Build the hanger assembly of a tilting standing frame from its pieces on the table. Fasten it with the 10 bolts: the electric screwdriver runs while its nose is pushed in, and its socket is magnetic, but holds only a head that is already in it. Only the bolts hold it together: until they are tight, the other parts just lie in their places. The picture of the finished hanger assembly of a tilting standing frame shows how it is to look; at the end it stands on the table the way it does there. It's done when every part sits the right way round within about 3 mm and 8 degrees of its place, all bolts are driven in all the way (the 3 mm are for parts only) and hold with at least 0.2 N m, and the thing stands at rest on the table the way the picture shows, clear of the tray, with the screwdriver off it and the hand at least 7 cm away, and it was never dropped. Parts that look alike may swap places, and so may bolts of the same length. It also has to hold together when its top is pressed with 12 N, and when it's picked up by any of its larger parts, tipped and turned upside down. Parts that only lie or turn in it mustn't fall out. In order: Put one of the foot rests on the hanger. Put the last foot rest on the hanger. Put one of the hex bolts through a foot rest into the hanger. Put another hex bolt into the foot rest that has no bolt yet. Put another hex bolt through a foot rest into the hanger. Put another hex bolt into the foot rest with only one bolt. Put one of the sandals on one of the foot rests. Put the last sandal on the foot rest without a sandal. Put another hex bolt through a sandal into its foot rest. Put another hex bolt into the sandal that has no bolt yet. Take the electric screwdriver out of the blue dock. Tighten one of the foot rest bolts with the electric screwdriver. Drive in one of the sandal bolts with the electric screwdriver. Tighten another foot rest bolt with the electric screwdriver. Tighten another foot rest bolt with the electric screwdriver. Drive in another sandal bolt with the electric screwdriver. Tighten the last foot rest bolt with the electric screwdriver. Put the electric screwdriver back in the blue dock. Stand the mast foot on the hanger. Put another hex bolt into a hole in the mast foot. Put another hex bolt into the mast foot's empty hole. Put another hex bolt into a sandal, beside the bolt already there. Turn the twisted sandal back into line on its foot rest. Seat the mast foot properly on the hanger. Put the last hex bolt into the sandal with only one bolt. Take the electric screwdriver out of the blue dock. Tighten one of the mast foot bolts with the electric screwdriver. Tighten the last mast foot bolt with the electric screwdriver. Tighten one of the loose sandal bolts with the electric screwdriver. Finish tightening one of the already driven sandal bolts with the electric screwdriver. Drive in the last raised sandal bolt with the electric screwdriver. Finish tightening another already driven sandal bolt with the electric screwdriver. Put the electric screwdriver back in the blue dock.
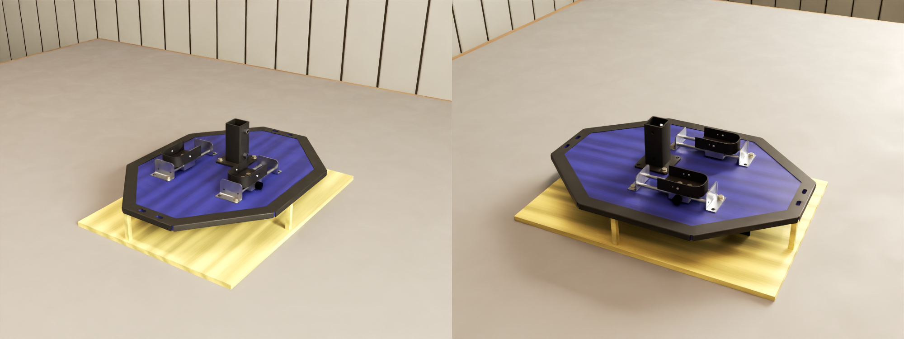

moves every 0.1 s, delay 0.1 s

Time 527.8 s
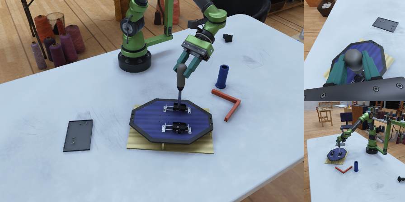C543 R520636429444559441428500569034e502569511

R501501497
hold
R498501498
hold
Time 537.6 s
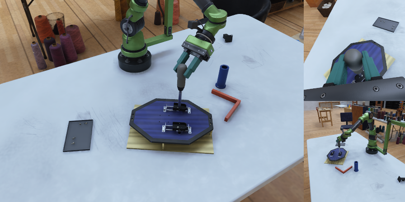C543 R520636429444559441428501569034e502569511

hold
hold
hold
hold
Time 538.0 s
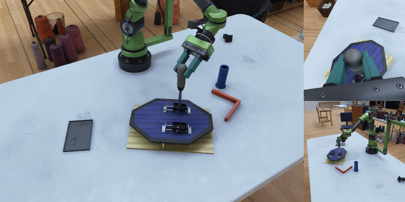C543 R520636429444559441428501569034e502569511

hold
hold
hold
hold
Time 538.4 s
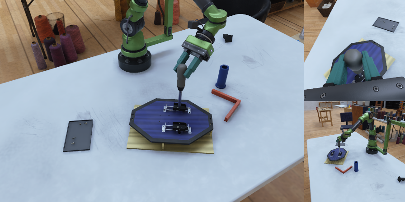C543 R520636429444559441428501569034e502569511

hold
hold
hold
hold
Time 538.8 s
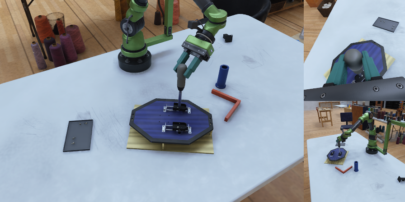C543 R520636429444559441428501569034e502569511

hold
hold
hold
hold
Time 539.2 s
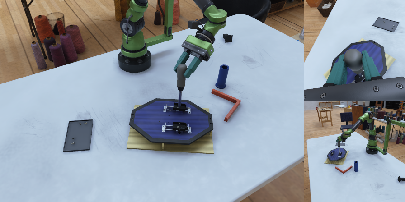C543 R520636429444559441428501569034e502569511

hold
hold
hold
hold
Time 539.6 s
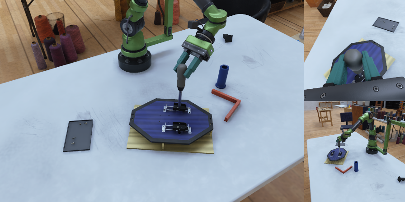C543 R520636429444559441428501569034e502569511

hold
hold
hold
hold
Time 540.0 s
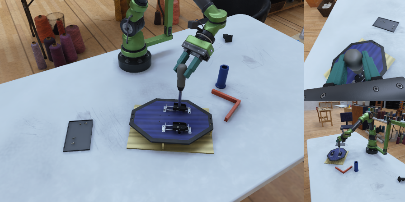C543 R520636429444559441428501569034e502569511

hold
hold
hold
hold
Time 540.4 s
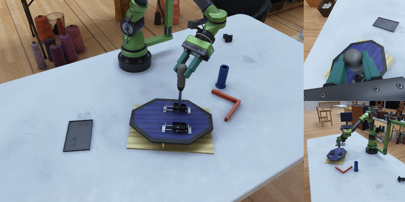C543 R520636429444559441428501569034e502569511

hold
hold
hold
hold
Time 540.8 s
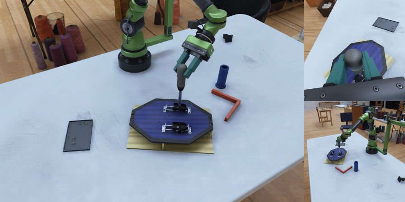C543 R520636429444559441428501569034e502569511

hold
R500500498
R501499497
R500498498
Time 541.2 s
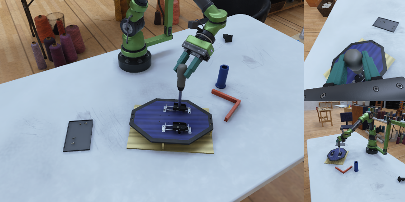C543 R520636428444559442428500569034e502569511

R500496500
R499495501
R498495501
R498497501
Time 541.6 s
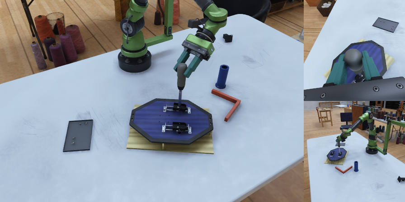C543 R520634428444559442428500569034e502569511

R498498501
hold
hold
hold
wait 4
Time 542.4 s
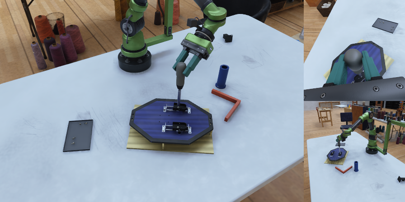C543 R520634429444559442428500569034e501568512

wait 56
R500501501
R500503502
R499504501
R499504501
R498503501
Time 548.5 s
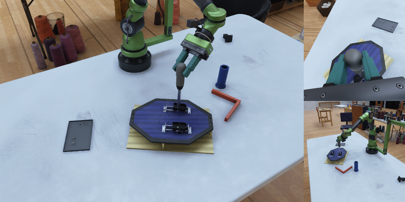C543 R519635429444559442428500569034e501569512

R499502500
R500501498
R502501497
R503501498
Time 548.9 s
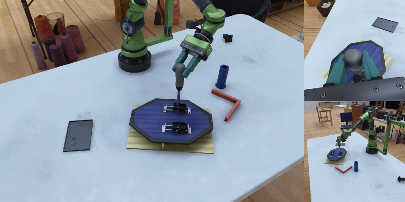C543 R519636429444559442428500569034e501569512

R503501500
R503501502
R502501503
R501501503
